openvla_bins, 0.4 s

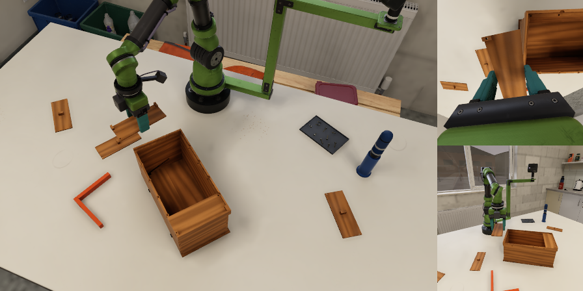R -231 -74 1020, -2 57 82, 61 65 -45, 59. Camera 1014, 1 -58 -82

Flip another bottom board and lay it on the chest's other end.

171 171 121 128 141 147 145
